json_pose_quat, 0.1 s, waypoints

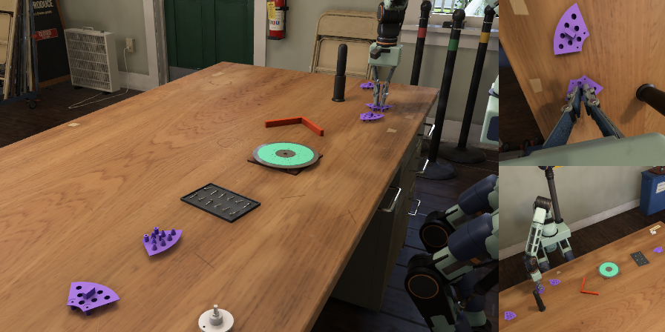R 424 -261 36, 0 0 -100, 100 8 0, 7. Base. Camera 108 1313 509, 41 -81 -42, -89 -46 1
{"arm": {"position": [0.424, -0.261, 0.036], "rotation": [0.001, 0.679, 0.734, -0.001], "gripper": 0.007}, "base": [0.000, 0.000, 0.000]}

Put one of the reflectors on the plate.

{"arm": {"position": [0.425, -0.261, 0.044], "rotation": [-0.003, 0.676, 0.737, -0.002], "gripper": 0.004}}
